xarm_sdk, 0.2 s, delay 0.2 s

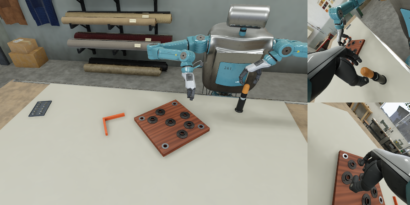R 494 -279 904, 1 0 -100, 98 18 1, 23, tips 17 20 107, 17 73 107, 6 44 74. L 395 32 967, 0 0 -100, -17 99 0, 52, tips 15 -13 124, 24 -80 126, 6 -80 125. Base. Camera 1351 -308 1550, -76 -16 -63, -18 98 -3
right.set_servo_cartesian([494.3, -279.1, 903.7, 179.4, -0.1, 100.4])
right.set_gripper_position(204)
right.move_thumb(16.7, 20.4, 106.5)
right.move_index(16.7, 73.1, 107.5)
right.move_middle(6.3, 43.6, 74.3)
left.set_servo_cartesian([394.9, 31.9, 967.4, -179.7, 0.1, -170.2])
left.set_gripper_position(458)
left.move_thumb(14.9, -13.0, 124.3)
left.move_index(24.0, -79.7, 125.7)
left.move_middle(6.2, -79.8, 125.3)
base.move(0.0, 0.0, 0.0)

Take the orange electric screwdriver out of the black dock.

right.set_servo_cartesian([494.3, -279.1, 903.6, 179.4, -0.1, 100.4])
right.set_gripper_position(206)
right.move_thumb(16.2, 20.7, 106.5)
right.move_index(16.7, 73.2, 107.4)
right.move_middle(6.3, 43.6, 74.4)
left.set_servo_cartesian([398.0, 30.3, 957.8, -179.6, 3.1, -170.2])
left.move_thumb(15.0, -13.1, 124.3)
left.move_index(23.9, -79.9, 125.7)
left.move_middle(6.3, -80.0, 125.4)
base.move(0.0, -0.1, 0.0)
